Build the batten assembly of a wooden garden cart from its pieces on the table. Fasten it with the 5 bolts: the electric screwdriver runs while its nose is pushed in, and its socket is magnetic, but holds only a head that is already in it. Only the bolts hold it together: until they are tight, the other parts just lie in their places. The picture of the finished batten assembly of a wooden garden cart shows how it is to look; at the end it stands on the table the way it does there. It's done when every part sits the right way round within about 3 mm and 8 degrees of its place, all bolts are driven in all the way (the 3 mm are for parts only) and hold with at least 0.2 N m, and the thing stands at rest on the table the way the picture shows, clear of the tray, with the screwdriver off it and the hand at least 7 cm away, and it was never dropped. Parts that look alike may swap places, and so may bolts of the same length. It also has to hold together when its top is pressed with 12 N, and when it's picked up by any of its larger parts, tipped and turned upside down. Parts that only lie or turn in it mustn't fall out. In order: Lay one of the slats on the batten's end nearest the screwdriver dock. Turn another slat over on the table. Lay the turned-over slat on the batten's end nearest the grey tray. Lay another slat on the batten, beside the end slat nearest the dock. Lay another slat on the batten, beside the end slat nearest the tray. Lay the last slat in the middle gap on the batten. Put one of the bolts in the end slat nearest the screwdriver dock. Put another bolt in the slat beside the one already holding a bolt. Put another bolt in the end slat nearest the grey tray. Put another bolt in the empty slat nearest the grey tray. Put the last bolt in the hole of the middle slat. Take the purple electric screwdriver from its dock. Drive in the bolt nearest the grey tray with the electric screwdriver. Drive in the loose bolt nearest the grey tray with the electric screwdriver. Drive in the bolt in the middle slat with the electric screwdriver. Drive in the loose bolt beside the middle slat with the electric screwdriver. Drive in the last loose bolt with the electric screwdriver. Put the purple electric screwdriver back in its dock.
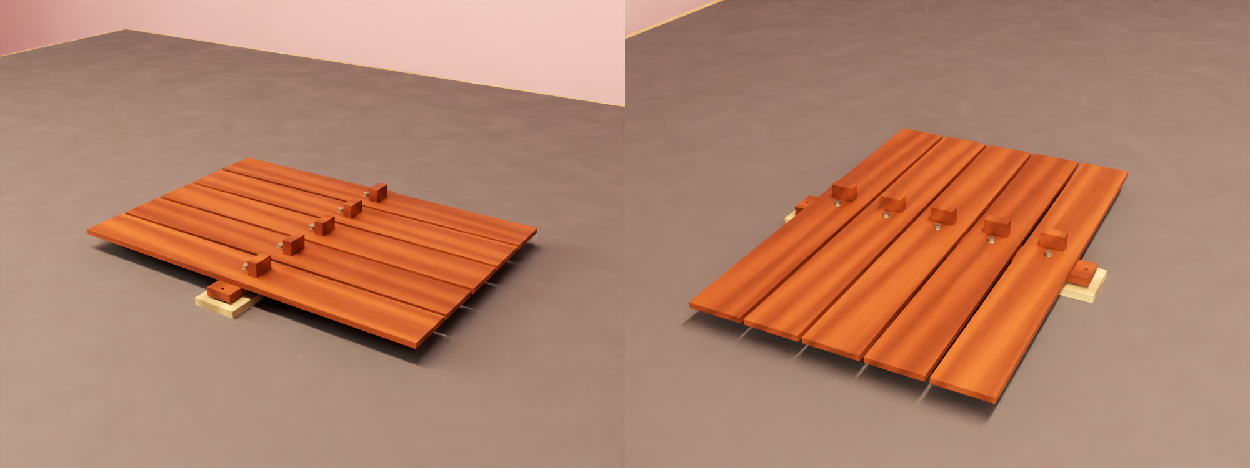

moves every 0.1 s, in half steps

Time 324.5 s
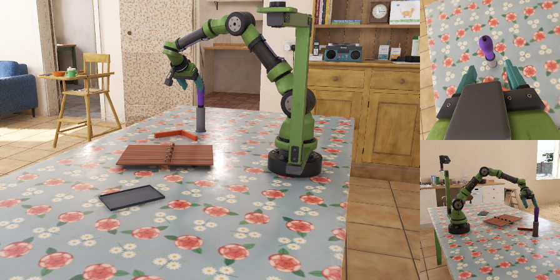C515 R485557662534570563588500452066e525493580

R516526530
R508520519
R504510508500500500500
hold
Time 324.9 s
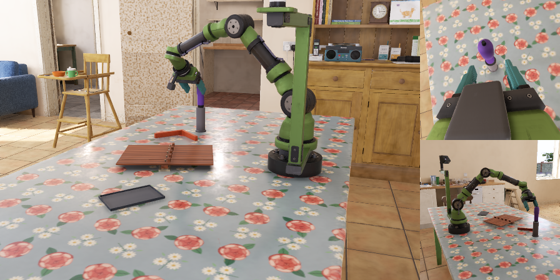C515 R487560665534570563588500452066e525495583

R500500500
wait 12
R505512506
R508526515
R513540525
R515548532
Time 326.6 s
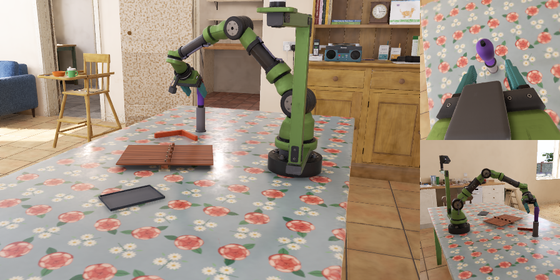C515 R488565668534570563588500452066e524497585

R514546534
R511536531
R509528524
R507520517
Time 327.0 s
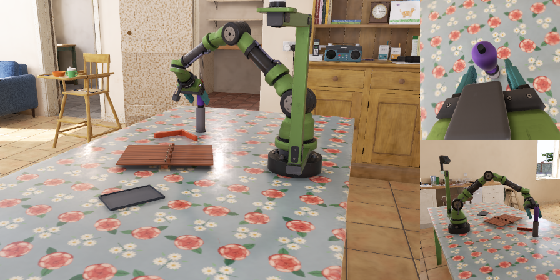C515 R491574674534570563588500452066e523501589

R507512511
hold
hold
R498500499500500500460
R498500499500500500460
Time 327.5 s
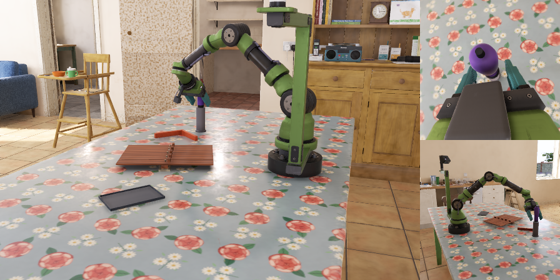C515 R492575676534570563588500452066e523502590

R500500500500500500460
hold
R500500500500500500460
R500500500500500500461
